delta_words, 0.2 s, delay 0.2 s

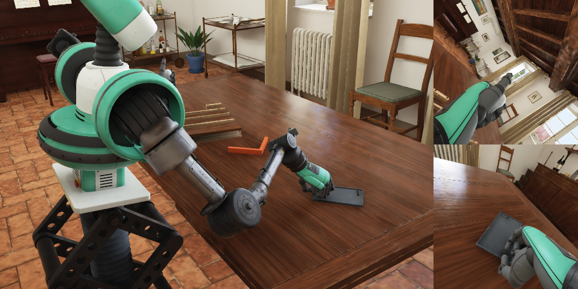R 278 696 1129, 5 97 24, 96 2 -29, 2, tips 18 34 106, 18 60 108, 6 44 74, -10 40 66, -22 39 60. L -163 427 1646, 91 -25 33, 36 10 -93, 0, tips 69 -94 79, 21 -34 76, 5 -28 65, -11 -27 61, -27 -31 67. Base. Camera 706, -2 41 91, 100 4 0

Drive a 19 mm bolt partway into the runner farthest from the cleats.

R right 0 open 1t500500500i499500500m500500500r500500500l501500500 L right 1 down 2 tipaway 0t496499502i500500494m500497495r500499496l500499496 B500500500
